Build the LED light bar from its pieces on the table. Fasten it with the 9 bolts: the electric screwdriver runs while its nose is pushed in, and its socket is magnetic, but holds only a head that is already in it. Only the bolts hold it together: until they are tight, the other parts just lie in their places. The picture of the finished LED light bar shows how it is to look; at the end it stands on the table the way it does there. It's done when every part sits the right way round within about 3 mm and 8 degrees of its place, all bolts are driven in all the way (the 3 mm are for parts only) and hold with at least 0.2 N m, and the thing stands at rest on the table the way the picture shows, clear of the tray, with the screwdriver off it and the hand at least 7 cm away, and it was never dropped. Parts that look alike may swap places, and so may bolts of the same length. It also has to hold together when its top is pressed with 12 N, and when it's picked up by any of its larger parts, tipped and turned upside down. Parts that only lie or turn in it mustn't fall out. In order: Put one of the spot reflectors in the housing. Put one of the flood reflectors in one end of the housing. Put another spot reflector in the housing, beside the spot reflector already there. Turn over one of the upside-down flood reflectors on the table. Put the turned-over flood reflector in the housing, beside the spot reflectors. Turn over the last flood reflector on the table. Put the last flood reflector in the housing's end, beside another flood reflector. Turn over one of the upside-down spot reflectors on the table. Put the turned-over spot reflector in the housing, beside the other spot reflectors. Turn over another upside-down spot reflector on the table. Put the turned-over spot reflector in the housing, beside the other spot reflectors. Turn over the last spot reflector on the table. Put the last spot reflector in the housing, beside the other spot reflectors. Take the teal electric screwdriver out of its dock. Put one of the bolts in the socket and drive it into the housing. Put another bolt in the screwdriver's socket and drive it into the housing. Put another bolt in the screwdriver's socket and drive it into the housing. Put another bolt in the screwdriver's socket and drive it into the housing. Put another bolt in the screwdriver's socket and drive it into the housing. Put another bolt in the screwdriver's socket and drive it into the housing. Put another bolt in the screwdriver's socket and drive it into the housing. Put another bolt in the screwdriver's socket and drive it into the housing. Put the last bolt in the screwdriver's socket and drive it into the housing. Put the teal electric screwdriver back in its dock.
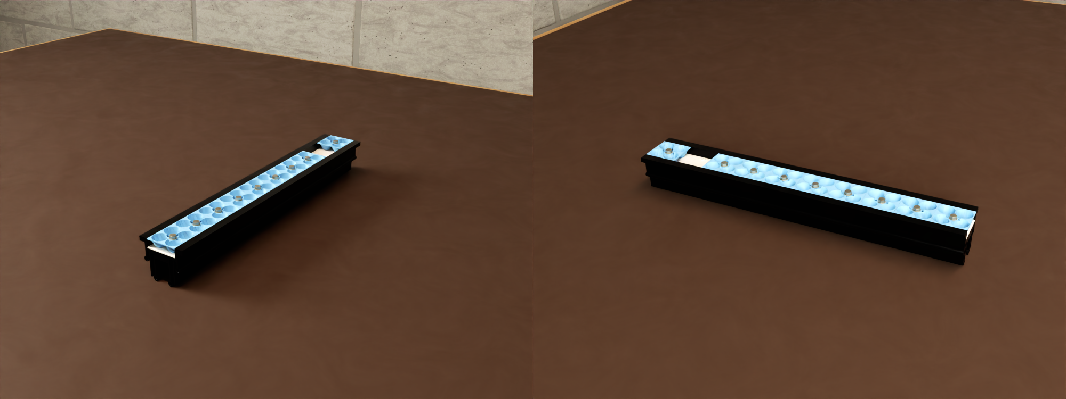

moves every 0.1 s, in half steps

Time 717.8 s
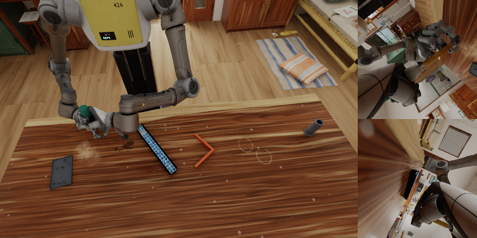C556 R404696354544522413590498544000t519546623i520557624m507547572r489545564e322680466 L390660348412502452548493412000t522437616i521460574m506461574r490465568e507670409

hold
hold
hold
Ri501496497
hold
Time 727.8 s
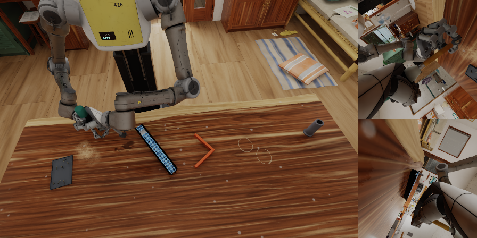C556 R404697355544522413589498545000t519545623i520556623m507547572r489545564e321679465 L388661347413509451548491413000t522437616i521460574m506461573r490465567e507667406

R501500502
hold
R501498502
Ri501496499 Lm499489491
hold
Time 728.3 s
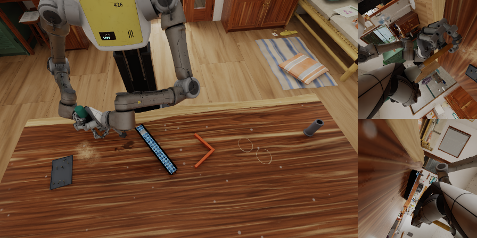C556 R404697355544522413589498545000t519545623i520556623m507547572r489545564e321679465 L388661347413509451548491413000t522437616i521460574m506461573r490465567e507667406

Rt502505498
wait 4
Lm500489490
hold
hold
Lr500491491
hold
hold
Rt502504498 Lr499491491
Rt502504498
Rt502504498
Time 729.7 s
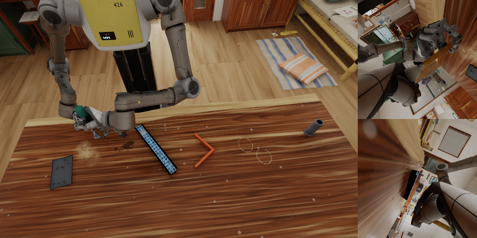C556 R404697355544522413589498545000t519545623i520556624m507547572r489545564e321679465 L388661347413509451548491413000t522437616i521460574m506461574r490465567e507667406

Rt502504498 Lm500489491
Rt502504499 Li501493487
Rt502504499
Rt502504498
Rt502504498
Rt502504498
Rt502504498
Rt502504498
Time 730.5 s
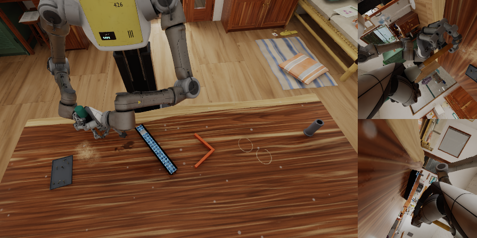C556 R404697355544522413589498545000t519545623i520556624m507547572r489545564e321679465 L388661347413509451548491413000t522437616i522460574m506461574r490465568e507667406

Rt502504498
Rt502504498
Rt502504498
Rt502504498
Rt502504498 Lm501489490
Rt502504498
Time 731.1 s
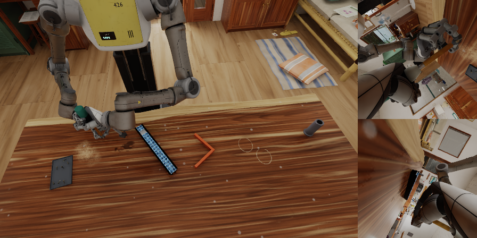C556 R404697355544522413589498545000t519545623i520556624m507547572r489545564e321679465 L388661347413509451548491413000t522437616i522460574m507461573r490465567e507667406

Rt502504498
Rt502504499 Lm500489490
Rt502504499
Rt502504498
Rt502504498 Li500493486
Rt502504498
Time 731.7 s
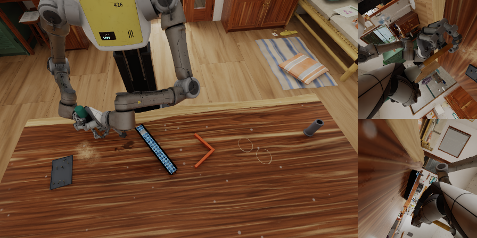C556 R404697355544522413589498545000t519545623i520556624m507547572r489545564e321679465 L388661347413509451548491413000t522437616i522460574m506461573r490465567e507667406

Rt502504498
Rt502504498 Lm499489490
Rt502504498
Rt502504498
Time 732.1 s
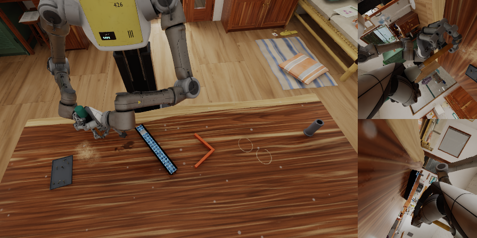C556 R404697355544522413589498545000t519545623i520556624m507547572r489545564e321679465 L388661347413509451548491413000t522437616i521460574m506461573r490465567e507667406

Rt502504498
Rt502504498
Rt502504499
Rt502504499
Rt502504498
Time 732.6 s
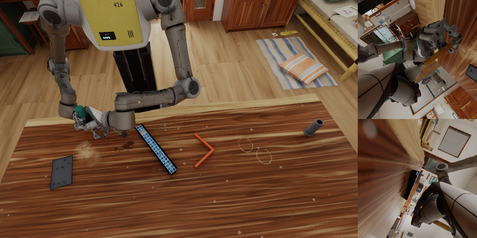C556 R404697355544522413589498545000t519545623i520556624m507547572r489545564e321679465 L388661347413509451548491413000t522437616i521460574m506461573r490465567e507667406

Rt502504498
Rt502504498
Rt502504498
Rt502504498 Lr499491491
Rt502504498
Rt502504498 Lm500489491
Rt502504499
Rt502504499
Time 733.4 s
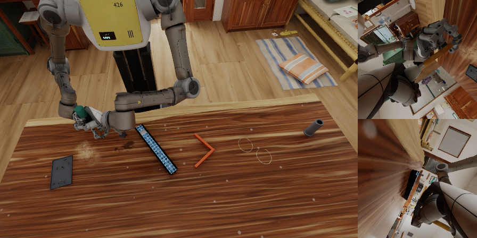C556 R404697355544522413589498545000t519545623i520556624m507547572r489545564e321679465 L388661347413509451548491413000t522437616i521460574m506461574r490465568e507667406

Rt502504499
Rt502504498
Rt502504498i500496497
Rt502504498
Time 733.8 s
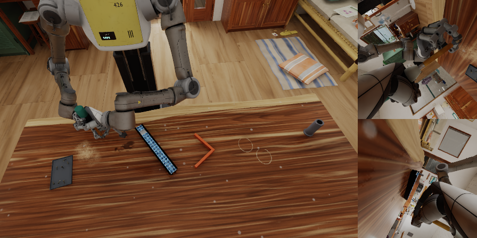C556 R404697355544522413589498545000t519545623i520556624m507547572r489545564e321679465 L388661347413509451548491413000t522437616i521460574m506461574r490465568e507667406

Rt502504498
Rt502504499
Rt502504499
Rt502504499
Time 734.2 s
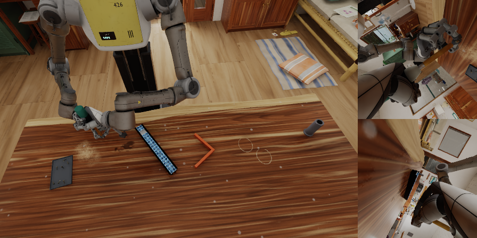C556 R404697355544522413589498545000t519546623i520557624m507547572r489545564e321679465 L388661347413509451548491413000t522437616i521460574m506461574r490465568e507667406

Rt502504499
Rt502504499
Rt502504499
Rt502504498
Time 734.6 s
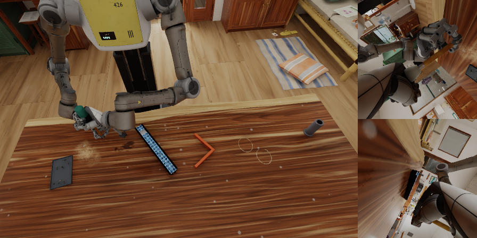C556 R404697355544522413589498545000t519546623i520557623m507547572r489545564e321679465 L388661347413509451548491413000t522437616i521460574m506461574r490465568e507667406

Rt502504498
Rt502504498 Lm501489490
Rt502504498
Rt502504498
Rt502504498i501496498
Rt502504498 Lm500489490
Rt502504498
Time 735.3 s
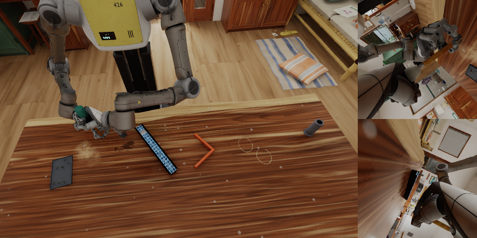C556 R404697355544522413589498545000t519545623i520556623m507547572r489545564e321679465 L388661347413509451548491413000t522437616i521460574m506461573r490465568e507667406

Rt502504498
Rt502504498
Rt502504498
Rt502504498 Lm499489490
Rt502504498
Rt502504498
Rt502504498
Rt502505498
Rt502505498
Rt502505498
Rt502505498
Rt502505498
Rt502505498
Rt502504498
Rt502504498 L503498501502500499500
Rt502505498 L505500496505500503500
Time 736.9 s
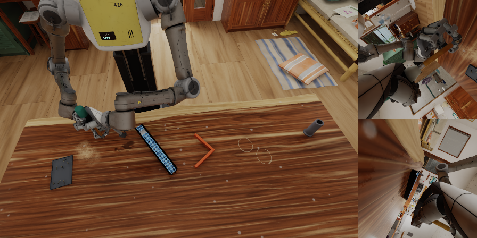C556 R404697355544522413589498545000t519545623i520556623m507547572r489545564e321679465 L388661347413509451548492413000t522437616i521460574m506461573r490465568e507667406

Rt502505498 L508500493508500504500
Rt502505498 L510502491511500507500i501493486m500489490
Rt502505498 L511502488511500507500
Rt502505498 L508502491508500504500
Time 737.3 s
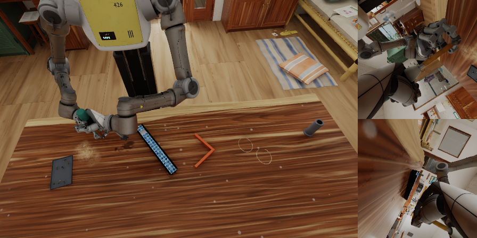C556 R404697355544522413589498545000t519545623i520556623m507547572r489545564e321679465 L390662345413508452548500413000t522437616i522460574m506461573r490465567e506668407

Rt502505498 L505500496
Rt502505498 L503498501503500501500
Rt502505498
Rt502505498
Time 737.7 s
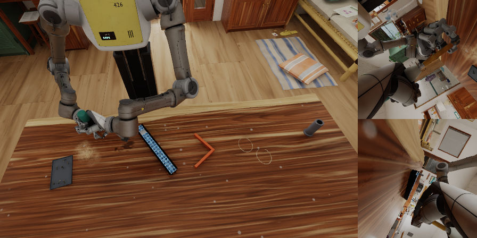C556 R404697355544522413589498545000t519545623i520556623m507547572r489545564e321679465 L390662344413508452548502413000t522437616i522460574m506461573r490465567e506668407

Rt502505498 L503498501499500498500
Rt502505498
Rt502505498
Rt502505498
Rt502505498
Rt502505498 Lm501489491
Rt502505498
Rt502505498
Rt502505498
Rt502505498 Lm500489491
Rt502505498
Rt502505498
Rt502505498 Lm499489490
Rt502505498 Li500493487
Rt502505498
Rt502505498
Rt502505498
Rt502505498
Rt502505498i500496499
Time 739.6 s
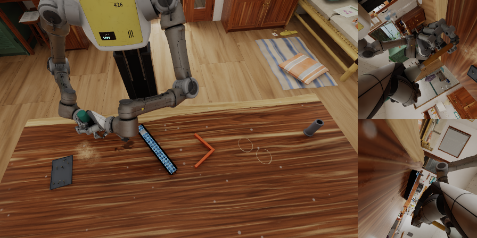C556 R404697355544522413589498545000t519545623i520556623m507547572r489545564e321679465 L390662344413508452548502413000t522437616i521460574m506461573r490465568e506668407

Rt502505498
Rt502505498
Rt502504498
Rt502504498
Rt502505498i501496498
Rt502505498
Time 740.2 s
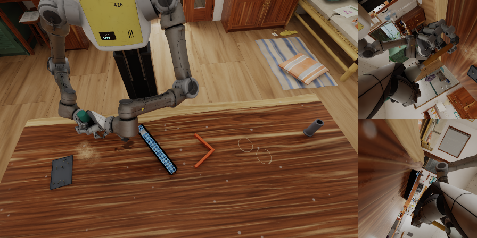C556 R404697355544522413589498545000t519545623i520556624m507547572r489545564e321679465 L390662344413508452548502413000t522437616i521460574m506461573r490465568e506668407

Rt502505498
Rt502504498
Rt502504498
Rt502504498
